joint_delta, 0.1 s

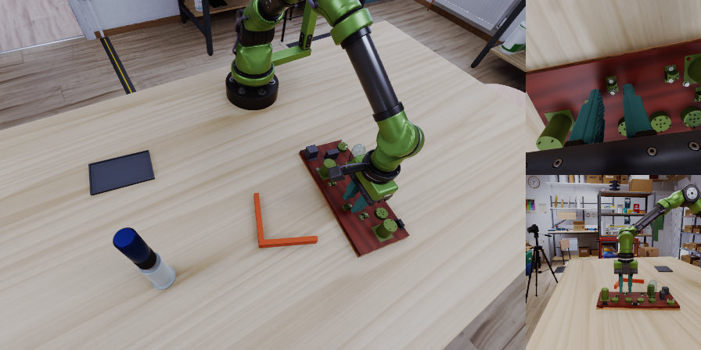R joints 12 43 16 85 -31 63 -88, 490 -6 45, -1 0 -100, -98 18 1, 26. Camera 622 -380 588, -45 34 -83, 52 85 7

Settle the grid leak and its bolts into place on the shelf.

R500495501499499508496500
